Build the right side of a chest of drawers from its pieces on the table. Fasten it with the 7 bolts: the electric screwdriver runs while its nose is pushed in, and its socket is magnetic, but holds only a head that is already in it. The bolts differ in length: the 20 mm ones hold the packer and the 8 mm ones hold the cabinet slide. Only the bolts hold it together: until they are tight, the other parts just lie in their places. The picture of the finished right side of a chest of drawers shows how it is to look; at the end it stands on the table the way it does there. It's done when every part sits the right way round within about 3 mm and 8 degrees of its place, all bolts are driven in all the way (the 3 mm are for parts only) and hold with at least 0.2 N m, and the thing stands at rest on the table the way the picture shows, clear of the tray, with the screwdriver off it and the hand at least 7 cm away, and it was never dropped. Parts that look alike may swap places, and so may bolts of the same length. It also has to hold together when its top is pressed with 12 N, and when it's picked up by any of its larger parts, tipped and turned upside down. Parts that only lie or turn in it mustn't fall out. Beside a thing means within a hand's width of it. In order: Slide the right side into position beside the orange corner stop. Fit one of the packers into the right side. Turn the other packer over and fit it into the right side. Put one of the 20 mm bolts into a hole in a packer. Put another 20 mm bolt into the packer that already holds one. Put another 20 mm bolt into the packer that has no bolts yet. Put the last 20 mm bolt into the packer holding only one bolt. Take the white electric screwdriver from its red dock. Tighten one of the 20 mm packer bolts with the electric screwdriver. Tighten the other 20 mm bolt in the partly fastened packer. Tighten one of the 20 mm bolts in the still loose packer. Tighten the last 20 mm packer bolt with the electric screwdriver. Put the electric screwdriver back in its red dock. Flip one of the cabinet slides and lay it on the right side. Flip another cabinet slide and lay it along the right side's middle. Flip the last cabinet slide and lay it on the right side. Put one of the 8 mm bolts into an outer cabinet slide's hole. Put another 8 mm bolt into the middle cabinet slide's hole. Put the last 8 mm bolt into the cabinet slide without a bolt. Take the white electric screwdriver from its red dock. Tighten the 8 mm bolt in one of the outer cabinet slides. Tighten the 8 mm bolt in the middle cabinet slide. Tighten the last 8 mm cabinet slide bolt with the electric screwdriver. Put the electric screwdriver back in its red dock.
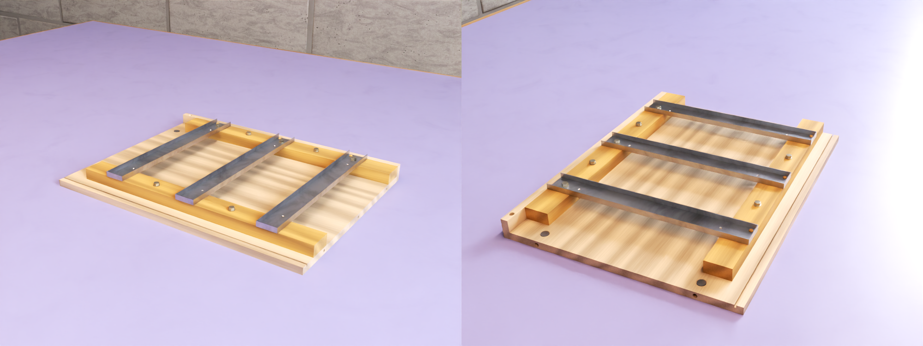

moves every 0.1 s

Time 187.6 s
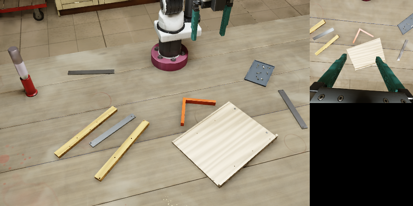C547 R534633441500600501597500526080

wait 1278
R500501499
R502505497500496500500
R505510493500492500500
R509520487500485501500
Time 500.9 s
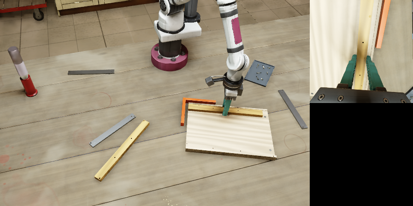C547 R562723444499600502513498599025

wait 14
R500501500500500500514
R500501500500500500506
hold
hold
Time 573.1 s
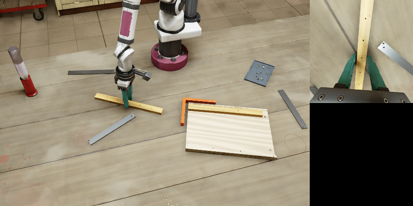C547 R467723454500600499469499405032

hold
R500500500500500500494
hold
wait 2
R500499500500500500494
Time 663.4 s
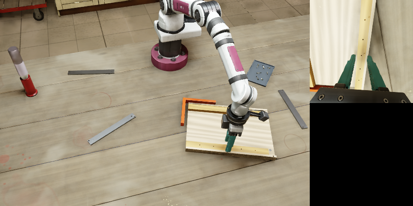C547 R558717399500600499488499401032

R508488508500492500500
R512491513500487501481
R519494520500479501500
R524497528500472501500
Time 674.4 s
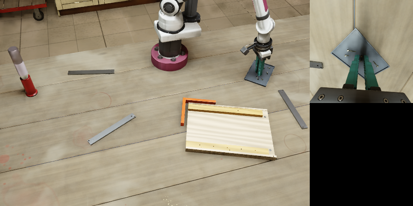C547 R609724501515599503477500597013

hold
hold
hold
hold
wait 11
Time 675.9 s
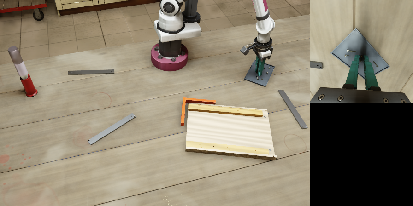C547 R609724501515599503477500597013

R500502500500500500496
hold
R500502500500500500497
R500502500500500500497
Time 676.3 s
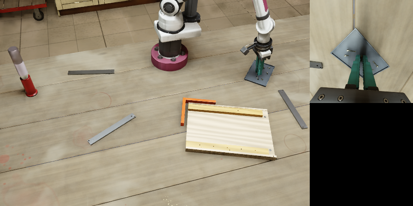C547 R609724501514599503477500597007

hold
hold
hold
hold
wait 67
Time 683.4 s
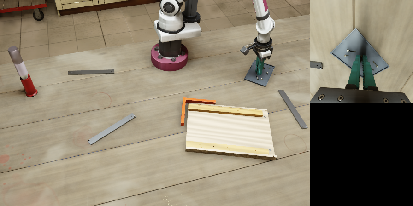C547 R609724501514599503477500597007

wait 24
R500499500
R500496500
R500489500
R500483500
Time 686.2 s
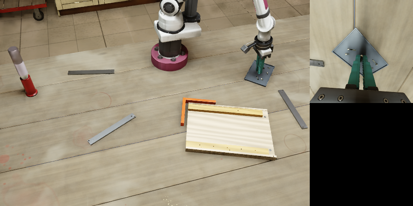C547 R608721501515599503477500597007

R499480498499499501500
R497479494499498504500
R492483486498496510500
R487489476495492516500
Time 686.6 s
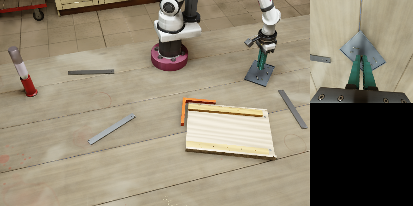C547 R606714497506600501473500596007

R480494465491488524500
R475496455488485530500
R471498448484484534500
R468499446482483534500
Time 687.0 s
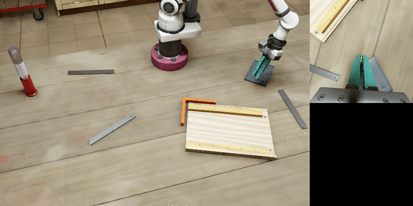C547 R596712478466592481453501588007

R467500446479482534500
R468500446477482533500
R469501447474482531500
R470501449473482529500
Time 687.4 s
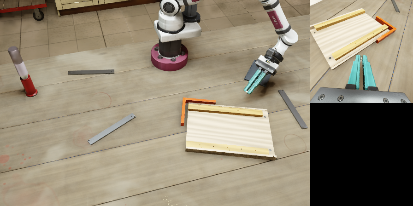C547 R583712456441559445433501574007

R474502456475483525500
R479503465479486519500
R485504477486490513500
R491504487492494508500
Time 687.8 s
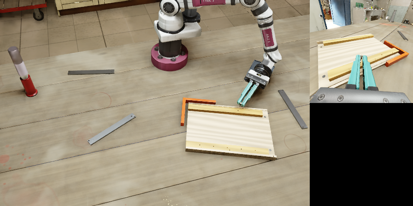C547 R575713443441528424421500561007

R497503494496497503500
R499502498498498501500
hold
hold
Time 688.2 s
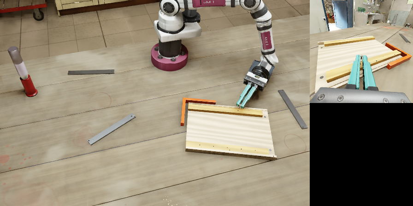C547 R574714442443525422420501559007

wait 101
R500502500
R499506499
R499508498
R499506499
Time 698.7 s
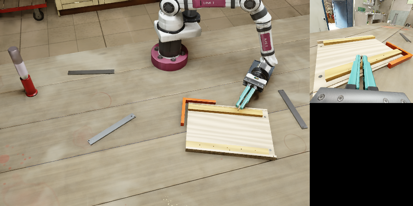C547 R574716442442525422420500560007

hold
hold
hold
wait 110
R500502500
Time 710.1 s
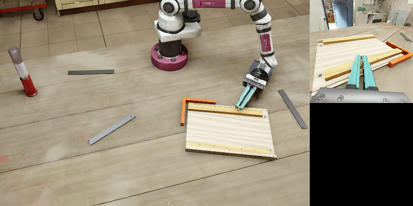C547 R574716442443525422420501559007

R500503500
R500503500
hold
hold
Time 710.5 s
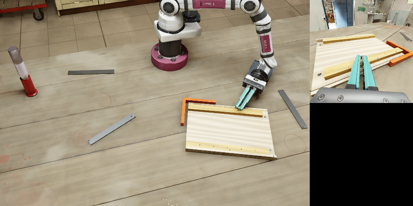C547 R574717442443525422420501559007

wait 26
R500501500
hold
R500501500
R500501500500500500505
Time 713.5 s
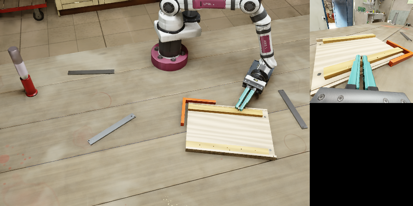C547 R574718442443525422420500559007

hold
hold
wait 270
R500499500
R501498501
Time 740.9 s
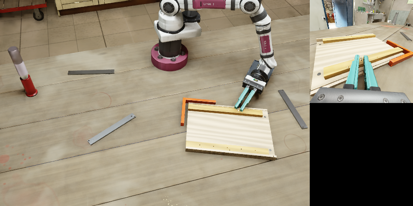C547 R574718442443525422420501559012

R502496502
R503493503
R506491506503499498500
R510490511506497496500
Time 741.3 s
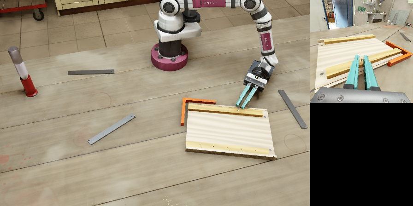C547 R576715444443527422419500559012

R516492519512495492500
R524494527519492488500
R531497536526490485500
R535500544531488483500
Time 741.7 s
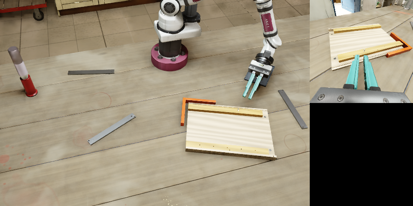C547 R585713454458553427413500550012

R537502548535488483500
R537503551537488484500
R536503553538487486500
R534502553537487487500
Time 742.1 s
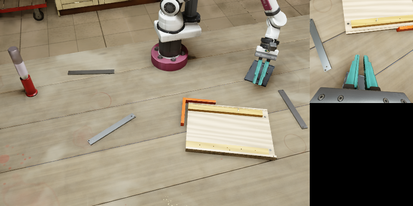C547 R599714475484589457405498533012

R532502552537488489500
R530502551536488490500
R527503551534489492500
R523504549532489494500
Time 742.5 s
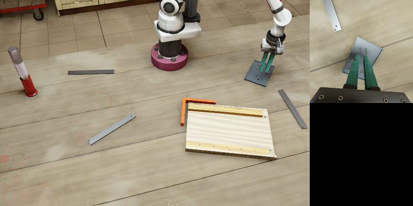C547 R611715496499600503401498515012

R518506542527491495500
R513509531521494496500
R507509518513496498500
R503509508507498499500
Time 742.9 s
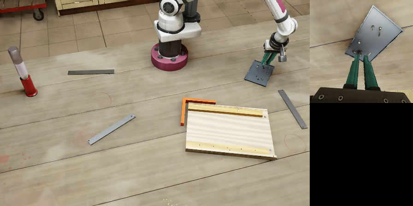C547 R616718509501595531400499505012

R500506502
hold
hold
hold
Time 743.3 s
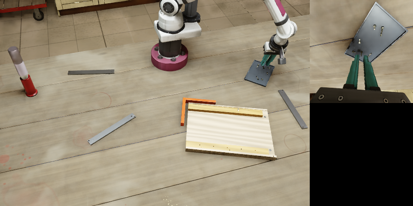C547 R616719510501594533400500505012

hold
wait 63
R500505500
R501511500
R500515500
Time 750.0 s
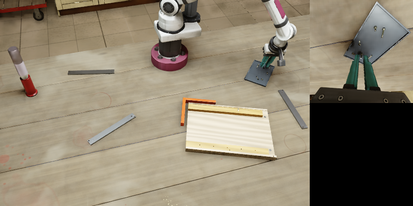C547 R616722510501594533400500505012

R500511500
hold
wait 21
R501502500500500500496
hold
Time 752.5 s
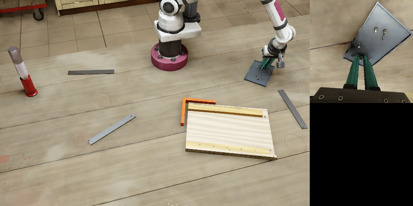C547 R616724510501594534400499505011

hold
R500502500500500500497
hold
hold
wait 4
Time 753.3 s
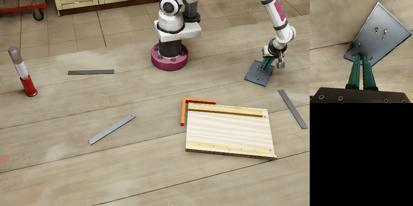C547 R616724510501594534400500505006

hold
hold
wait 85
R500500500
R500498500
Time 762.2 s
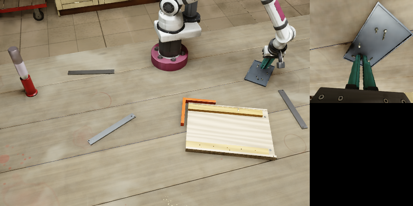C547 R616724510501594534400499505006

R500492500
R500485500
R499481499499500500500
R497479497498501500500
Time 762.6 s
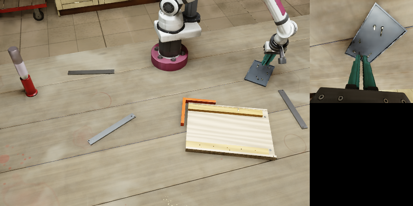C547 R616718509502595533400500505006

R493481493496503501500
R488486486493505501500
R481491477489508502500
R473496467484511504500
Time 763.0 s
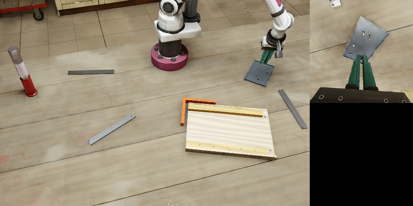C547 R610712502503598521401500514006

R466499460479514505500
R460500457476516507500
R457500456475518509500
R456499455474519511500
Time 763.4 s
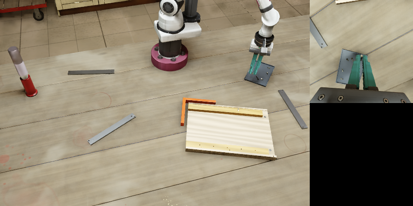C547 R594712485495599489407499537006

R456499455473519514500
R454499455473520516500
R452499455473520518500
R451498456473521520500
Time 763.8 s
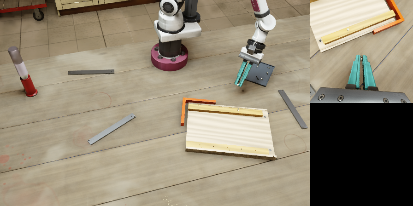C547 R575712466467586461422498562006

R452499458474521522500
R453500460476521524500
R457502464479519523500
R464503470484516520500
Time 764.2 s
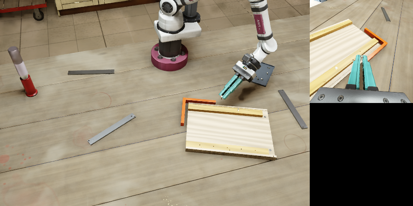C547 R557712451432557453443499582006

R474504478488512516500
R484505486493507510500
R491505493496503505500
hold
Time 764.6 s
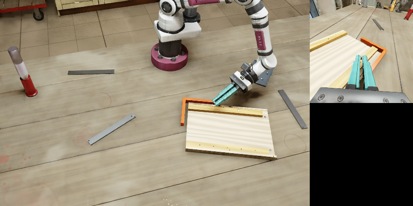C547 R551714446421544456451500587006

R499501499499500501500
R500500500
hold
hold
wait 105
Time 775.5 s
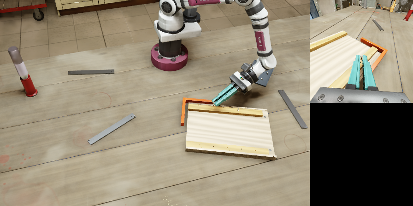C547 R550714446421543456451500587006

R500502499
R501506499
R501507499
R500505499
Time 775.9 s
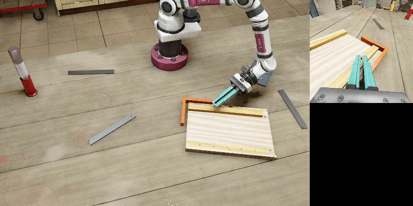C547 R551716445421543456451500587006

hold
hold
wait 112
R500502500
R500504500
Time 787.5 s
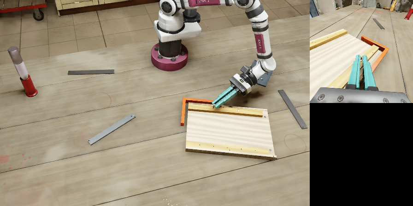C547 R551716445421543456451500587006

hold
hold
hold
hold
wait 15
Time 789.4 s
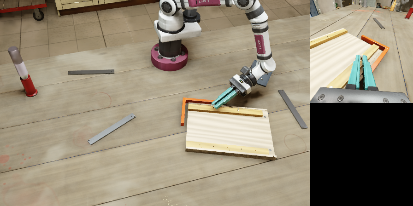C547 R551717445421543456451500587006

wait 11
R500501500
R500502500
R500502500
R500501500500500500505
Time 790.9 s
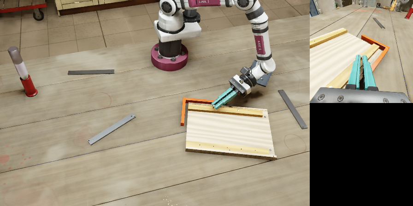C547 R551718445421543456451500587006

hold
hold
hold
hold
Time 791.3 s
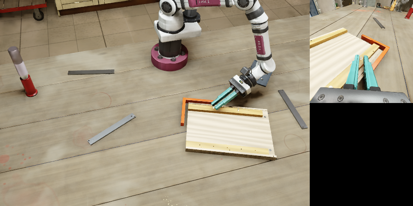C547 R551718445421543456451500587011

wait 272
R501499501
R502497501
R503494501
R504492502499500499500
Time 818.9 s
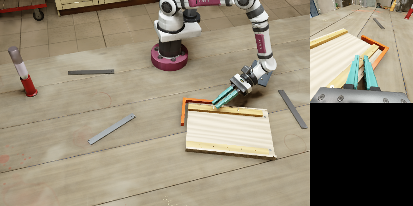C547 R552716446421543456451501587011

R505491504497502497500
R507490507495504494500
R509491511491507489500
R512493516487510484500
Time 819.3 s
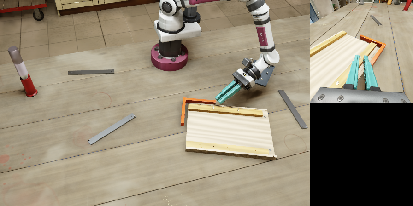C547 R555712449424548457458515590011

R517495521483514479500
R520496524481518476500
R521498527480520474500
R522499528481522473500
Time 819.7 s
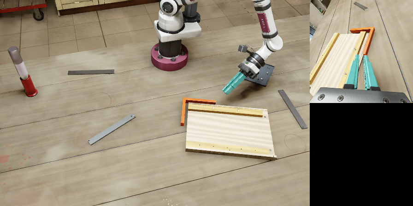C547 R563711460433562459492549587011

R522499530482524473500
R523499531483525474500
R525501533485526474500
R527503533486528474500
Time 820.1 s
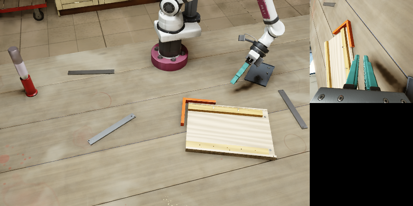C547 R573711473446576464541561567011

R528503533488529474500
R530503532489530475500
R532503533491530475500
R533504533493532476500
